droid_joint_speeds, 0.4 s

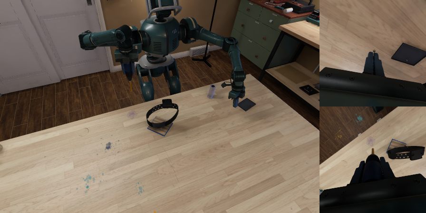R joints 132 62 -103 100 -66 111 -121, 399 -333 1107, 0 -1 -100, 34 94 -1, 38. L joints 87 34 -96 63 -99 74 -129, 632 276 841, 21 8 -98, -35 94 0, 2. Torso joints 321. Base. Camera 1219 -486 1691, -64 26 -72, 37 93 0

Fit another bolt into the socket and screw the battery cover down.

[0.00, 0.00, 0.00, 0.00, 0.00, 0.00, 0.00, 0.75, 0.00, 0.01, 0.00, 0.01, 0.00, 0.00, 0.01, 0.97, 0.000, 0.000, -0.105, 0.003]
